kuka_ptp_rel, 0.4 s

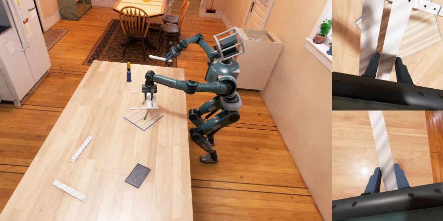R joints 116 58 -98 119 -107 76 -134, 511 -230 231, 66 0 -75, 22 -96 19, 30. L joints 101 26 -98 43 -81 94 -65, 626 286 139, 1 0 -100, 99 16 1, 35. Torso joints 256. Base. Camera 537 1651 1180, -3 -77 -64, -100 -3 9

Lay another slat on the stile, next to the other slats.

R: GRIP(19.6)
L: PTP_REL {A1 0.85, A2 2.89, A3 0.03, A4 0.06, A5 -0.32, A6 0.97, A7 -2.79}
